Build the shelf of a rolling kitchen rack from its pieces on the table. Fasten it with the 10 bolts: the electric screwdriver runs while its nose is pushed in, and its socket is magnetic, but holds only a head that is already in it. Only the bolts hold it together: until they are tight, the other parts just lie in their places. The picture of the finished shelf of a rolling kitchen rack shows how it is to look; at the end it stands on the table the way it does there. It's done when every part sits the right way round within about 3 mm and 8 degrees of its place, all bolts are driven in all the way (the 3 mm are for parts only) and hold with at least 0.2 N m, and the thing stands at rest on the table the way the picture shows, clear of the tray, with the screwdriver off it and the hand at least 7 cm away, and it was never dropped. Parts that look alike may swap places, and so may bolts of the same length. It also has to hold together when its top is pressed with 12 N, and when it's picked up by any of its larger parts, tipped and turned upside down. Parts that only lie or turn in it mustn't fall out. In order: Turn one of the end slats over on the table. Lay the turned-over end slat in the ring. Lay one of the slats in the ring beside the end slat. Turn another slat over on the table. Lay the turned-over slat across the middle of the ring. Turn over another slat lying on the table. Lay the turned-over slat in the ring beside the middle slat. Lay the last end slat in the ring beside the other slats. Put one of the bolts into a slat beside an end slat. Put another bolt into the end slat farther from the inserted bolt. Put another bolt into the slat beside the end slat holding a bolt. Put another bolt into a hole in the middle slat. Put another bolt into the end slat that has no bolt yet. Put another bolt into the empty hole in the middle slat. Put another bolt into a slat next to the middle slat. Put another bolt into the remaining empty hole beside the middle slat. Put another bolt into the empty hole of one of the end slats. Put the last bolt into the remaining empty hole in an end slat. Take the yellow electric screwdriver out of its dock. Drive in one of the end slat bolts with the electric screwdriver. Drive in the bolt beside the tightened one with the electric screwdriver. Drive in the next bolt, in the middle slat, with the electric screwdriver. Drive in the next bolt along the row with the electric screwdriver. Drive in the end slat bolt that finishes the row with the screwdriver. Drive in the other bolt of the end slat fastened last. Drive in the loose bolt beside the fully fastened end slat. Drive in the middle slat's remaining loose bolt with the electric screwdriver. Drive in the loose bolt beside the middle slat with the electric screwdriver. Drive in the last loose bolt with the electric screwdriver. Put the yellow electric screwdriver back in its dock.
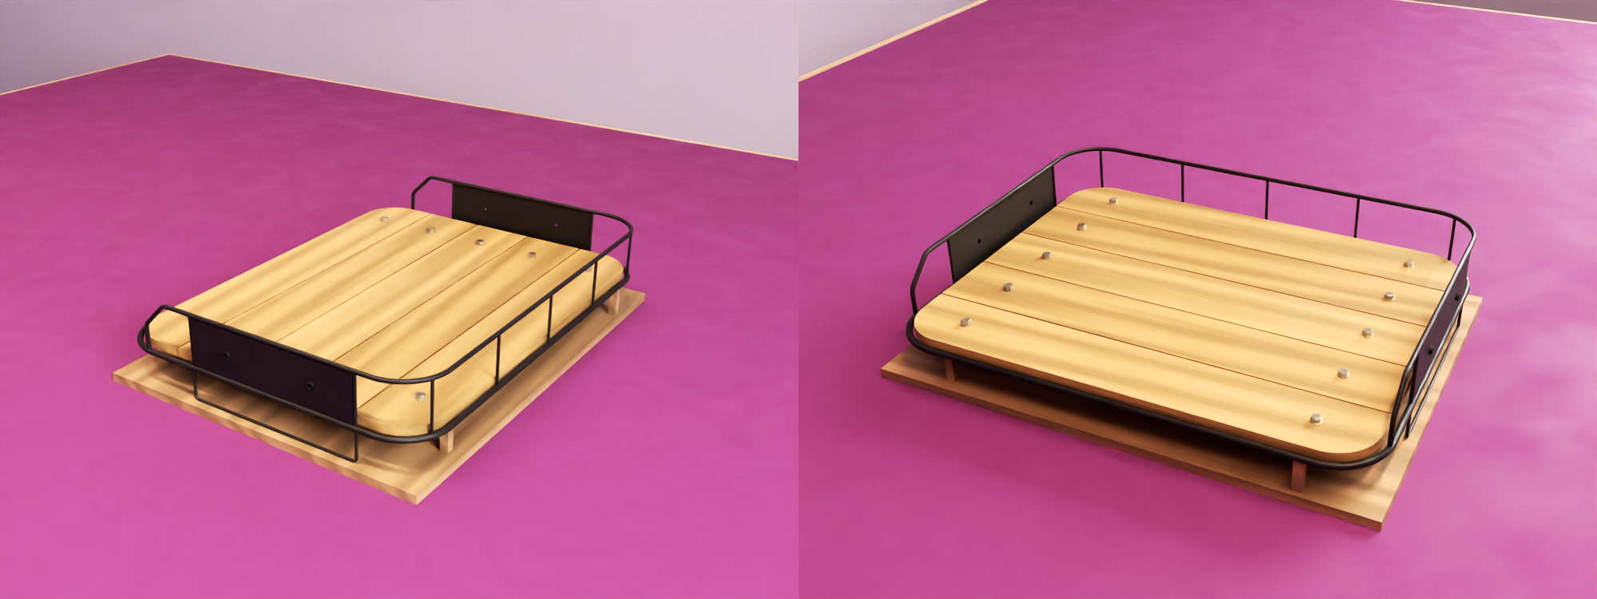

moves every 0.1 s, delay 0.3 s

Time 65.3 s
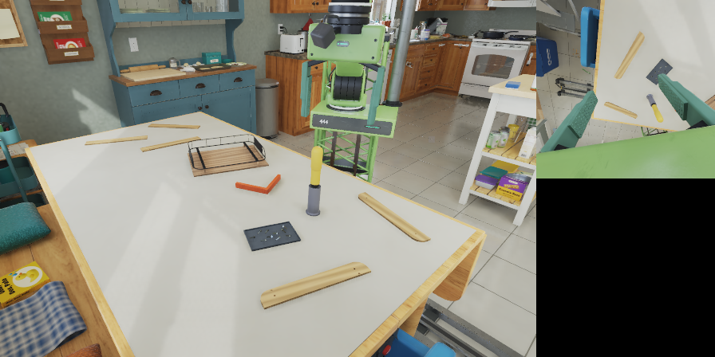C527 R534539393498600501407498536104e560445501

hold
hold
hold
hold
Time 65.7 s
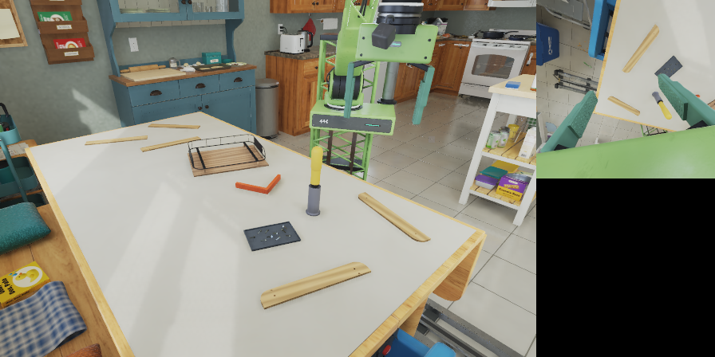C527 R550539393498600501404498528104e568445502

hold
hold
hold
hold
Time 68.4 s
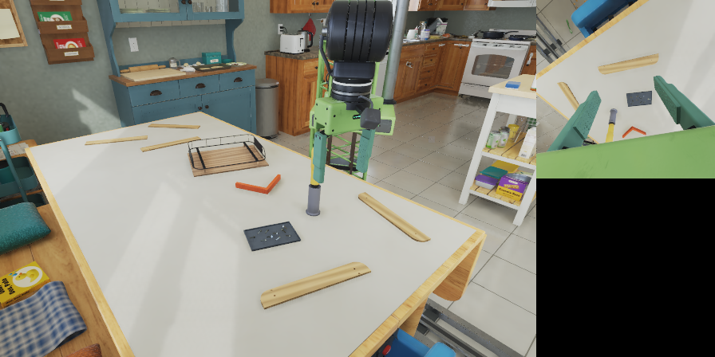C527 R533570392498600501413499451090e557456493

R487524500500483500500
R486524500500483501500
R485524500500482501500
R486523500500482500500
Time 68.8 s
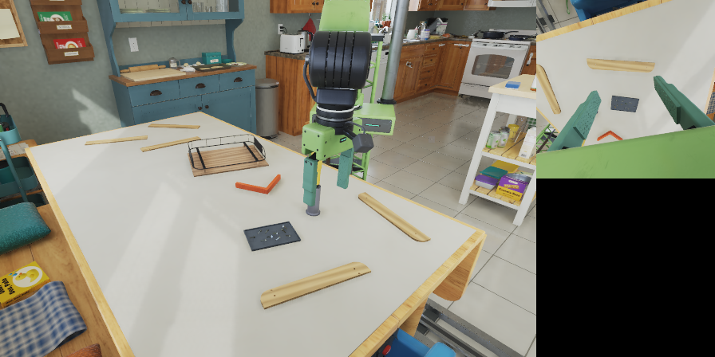C527 R527581392498600500429499430090e552461490

R486523500500483500500
R487523500500483500500
R486523499500483500500
R485523499499482500500
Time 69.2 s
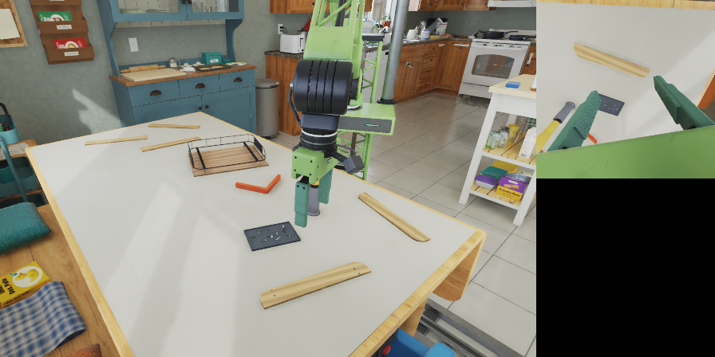C527 R522590392498600500448499415090e549465488

R485524499499482500500
R486524499500483500500
R487523500500483500500
R486524500500482500500
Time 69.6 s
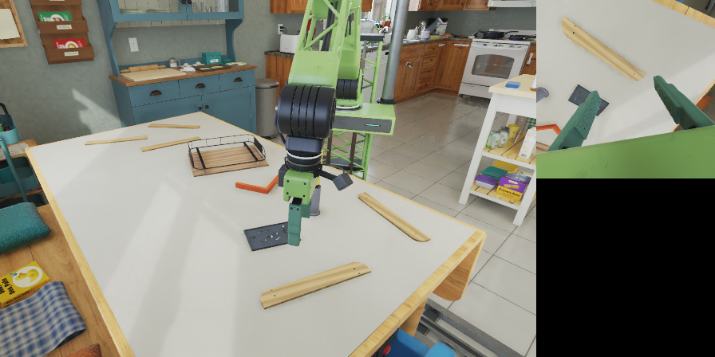C527 R515600392498600499472499404090e544472484

R486523500500482500500
R486524500500483500500
R487524500500483500500
R487524500500483500500
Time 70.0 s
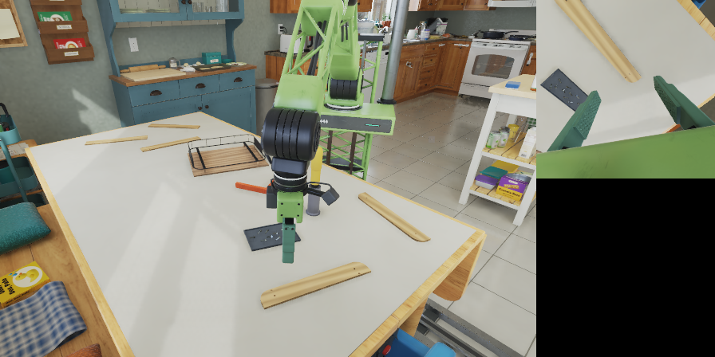C527 R509610391498600499499499400090e540479481

R487525500500483500500
R488524501499484501500
R492523501499488501500
R495520500500492500500
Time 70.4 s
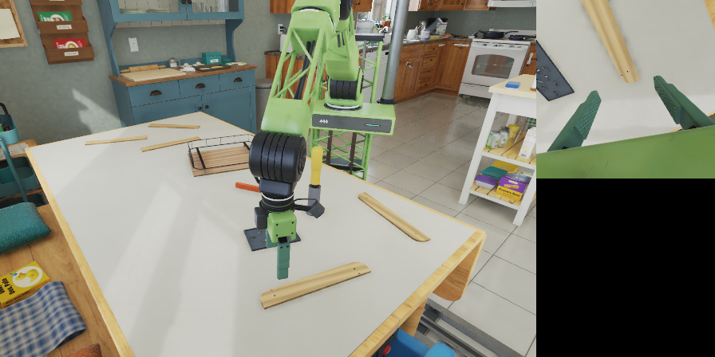C527 R504621391499600500525500403090e535486478

R497514500
R499509501
R500504500
R500502500
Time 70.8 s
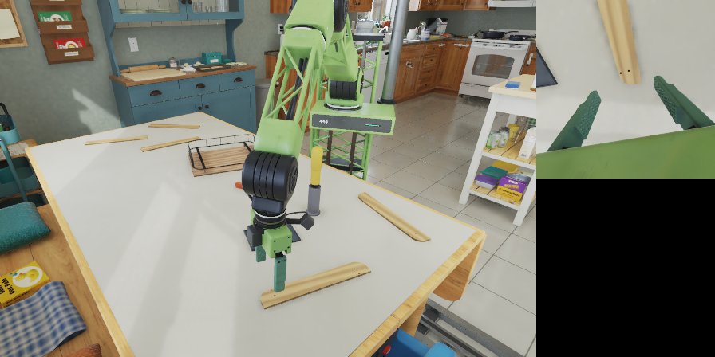C527 R500630392499600499541500409090e532493476

hold
hold
hold
hold
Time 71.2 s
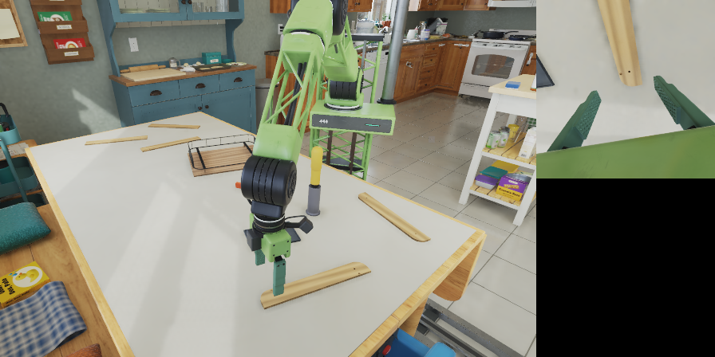C527 R500632392499600499541500409090e531494475

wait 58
R500502499500500500466
R501506498
R502513497
R504520496500501500500
R504523496500502500500
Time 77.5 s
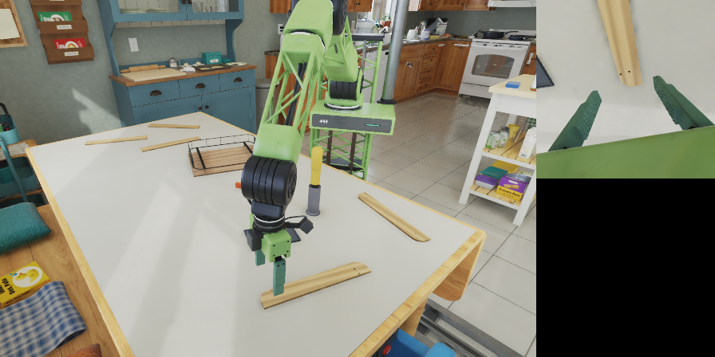C527 R500632392499600499540500409081e531495475

R503519496
R501511497
R501505499
R500503500500501500500
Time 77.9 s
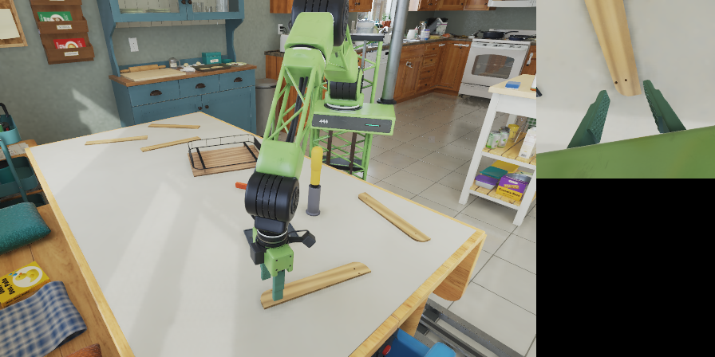C527 R502641390499600500539500408056e532500472

R500501500
R500500500
hold
hold
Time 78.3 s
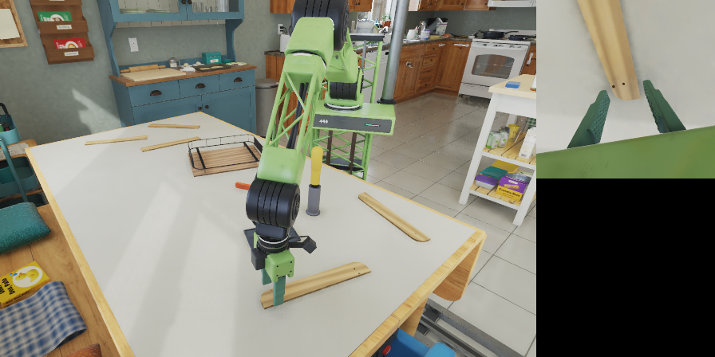C527 R502643389499600499538500408056e532503471

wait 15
R500501500500500500496
R500503500
R500506501
R499509501
R499509501
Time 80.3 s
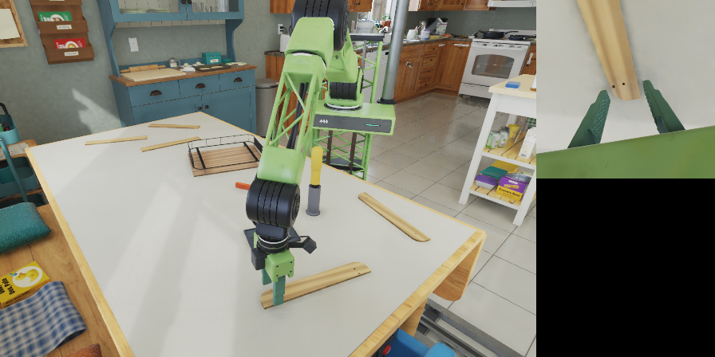C527 R502643389499600499538500408052e532503471

R500508500
R501505500
R501504500
R500503500
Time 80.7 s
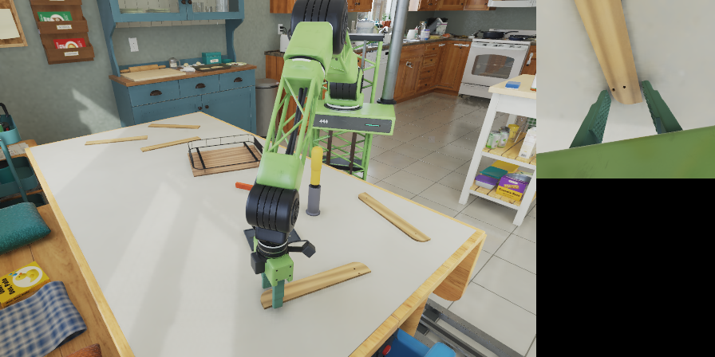C527 R502647390499600499538500408052e531506470

hold
hold
hold
R500502500500500500460
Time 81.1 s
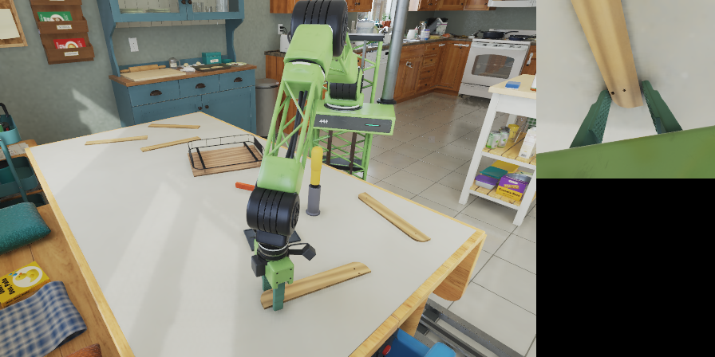C527 R502648390499600499538500408051e531506470

R500502500500500500460
R500502500500500501460
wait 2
R500501500501500499460
R500501500500500500490
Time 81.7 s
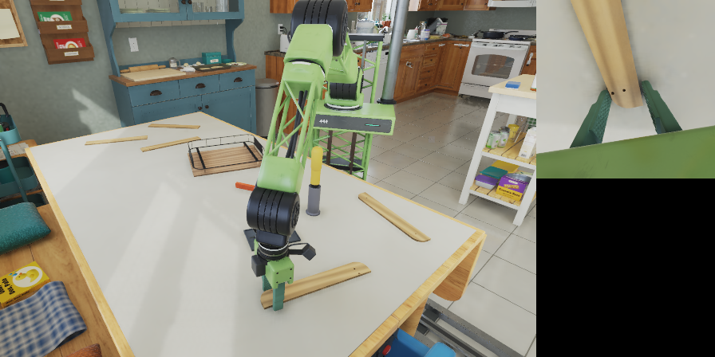C527 R502648390498600499538499408049e531506470

R499501500500500500490
R500501500500500500490
hold
hold
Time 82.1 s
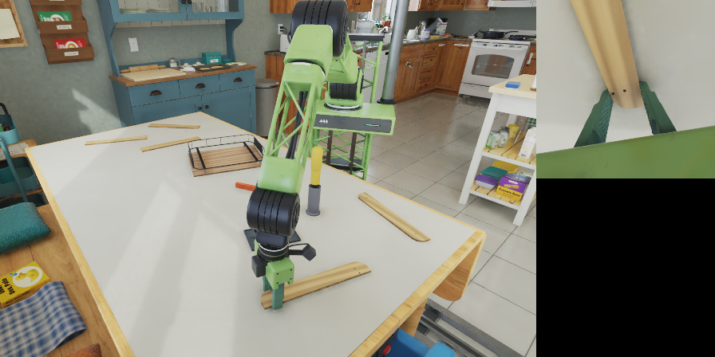C527 R502648390498600499538499408044e531506470

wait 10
R499500500
R499497500
R500492500500500502500
R500481500498500506500
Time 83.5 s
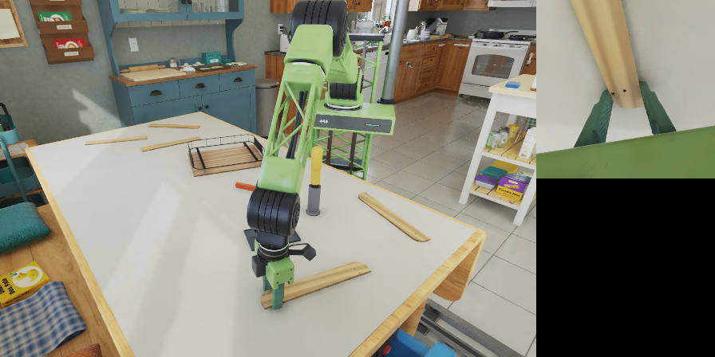C527 R502648390498600499538499408044e531506470

R500470500496500509500
R500461501495500512500
R501457500495500515500
R501457499494500517500
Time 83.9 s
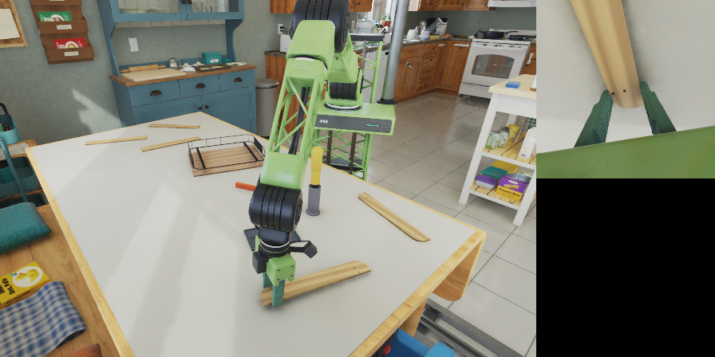C527 R502645390495600498538500408044e533502471

R500458499494500517500
R500461500494500517500
R500463501494500517500
R501465501494500516500
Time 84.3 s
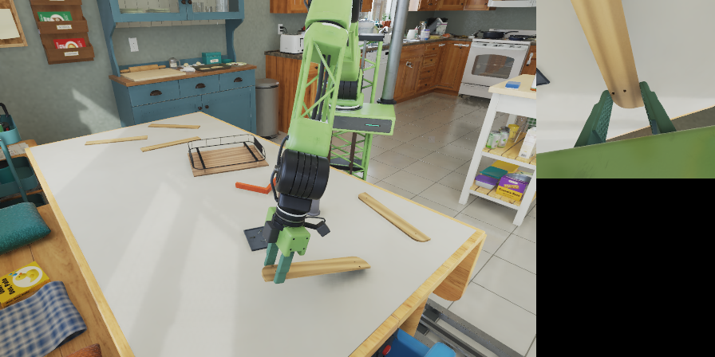C527 R502625389471595487539499408044e545482478

R502465501494500516500
R502466501494500517500
R503467500494500517500
R503469500493501517500
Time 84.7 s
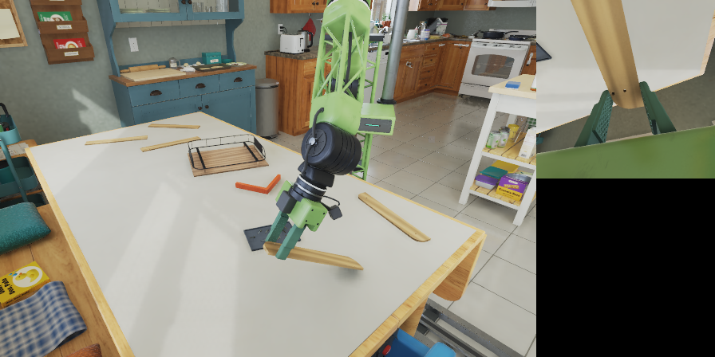C527 R502608390450584478539500408044e554471482

R502469501493501517500
R502471501494500518500
R503474501494500517500
R504478501493500517500
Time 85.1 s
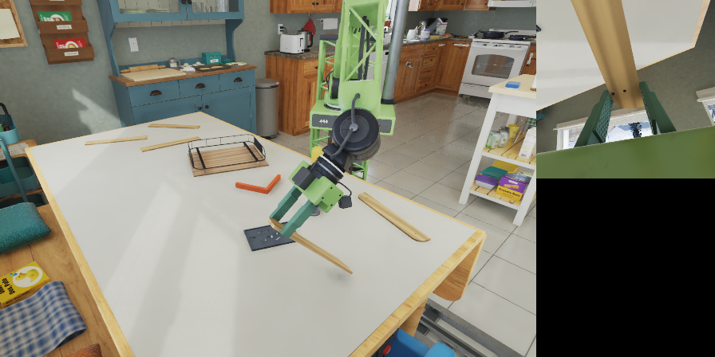C527 R503596390433569472539500408044e560467484

R503480502493500517500
R503482501494500518500
R504485501494501518500
R504488502493501517500
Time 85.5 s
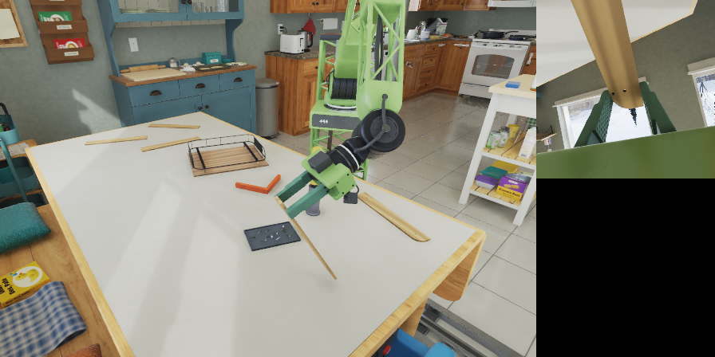C527 R505583390417543465539500408044e568465484

R504490502493500517500
R505493503494500518500
R505497502494501518500
R505500502493501517500
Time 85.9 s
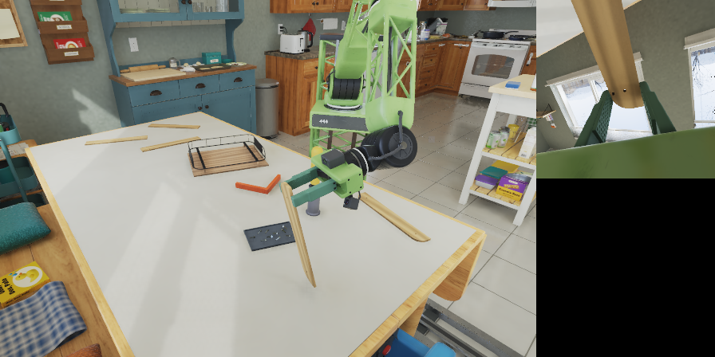C527 R507576390409517461539500408044e571470480

R505504503493500517500
R505508503494500517500
R505510503494501517500
R504510503495501514500
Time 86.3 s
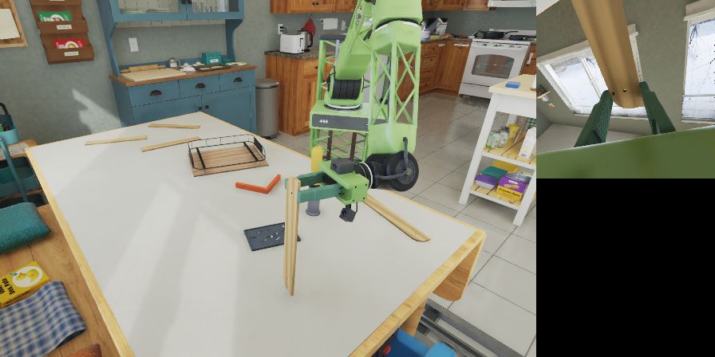C527 R509574391408494461539500408044e573478475

R503508502497501510500
R503506503498501505500
R506506503
R512508505
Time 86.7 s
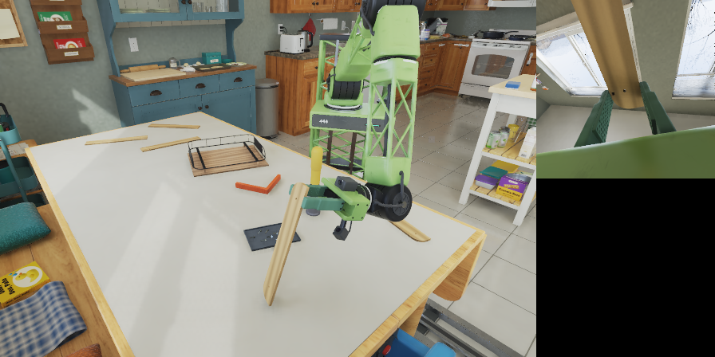C527 R512577392413470462539500408044e572493467

R518510508501500497500
R522513509503500493500
R522514509505500488500
R521516508506501484500
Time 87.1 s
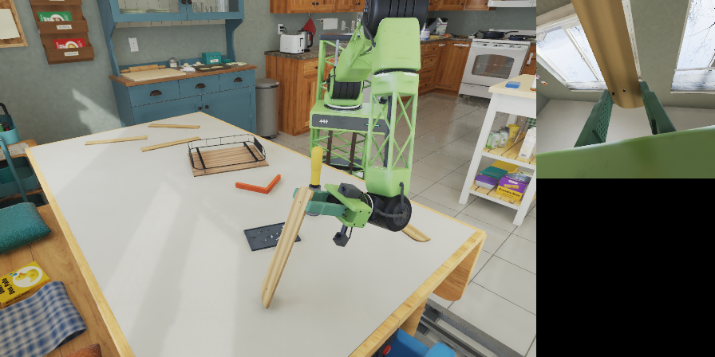C527 R516581394414466463539500408044e575497465

R519517508507501482500
R518518508507500482500
R517518508507500482500
R517519507507500482500
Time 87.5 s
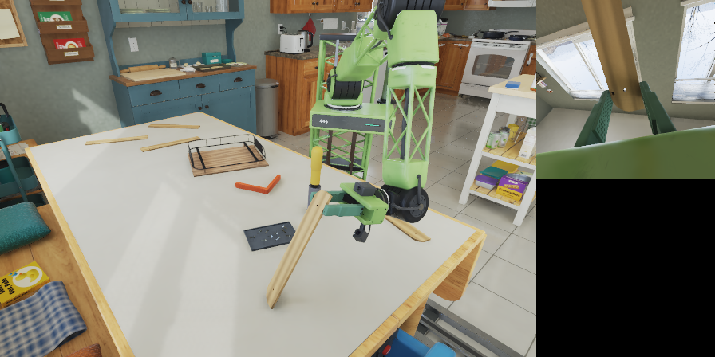C527 R524586397410481462539501408044e583491467

R516519506507500482500
R516519505507500482500
R515520505506500481500
R515521506506499481500
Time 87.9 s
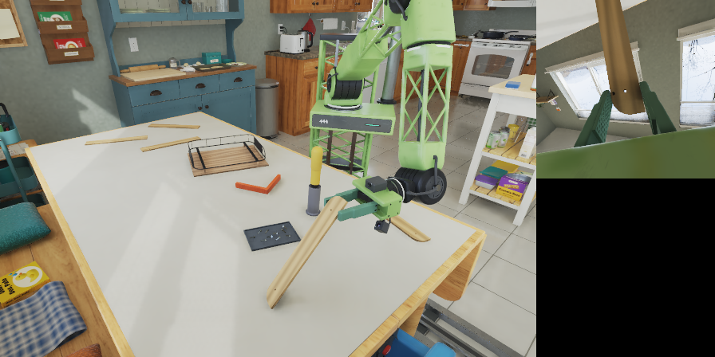C527 R533594401408511462539501408044e591480473

R515521505507499482500
R516520505507500482500
R515520505507500482500
R514521505507500482500
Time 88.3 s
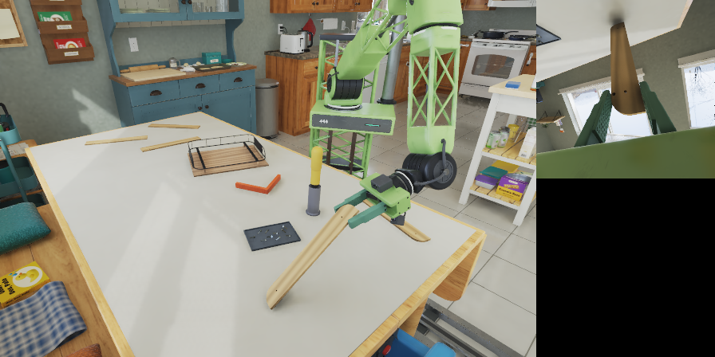C527 R539601404413534464539500408044e592475476

R513521505507500482500
R512521505507500482500
R511521505506499482500
R510522504506500482500
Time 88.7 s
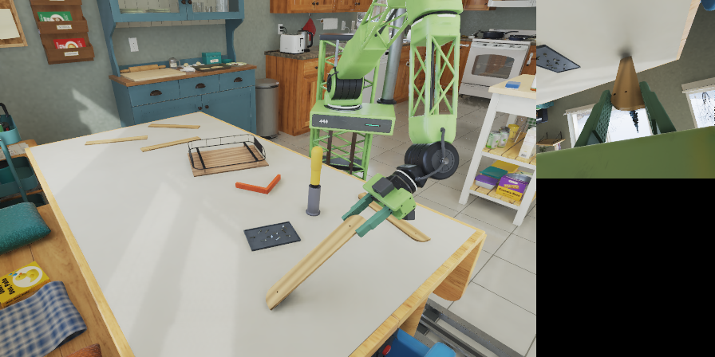C527 R547612406426561470538500408044e591470480

R510523504507500482500
R510524503507500482500
R509524503507500482500
R509524503507500483500
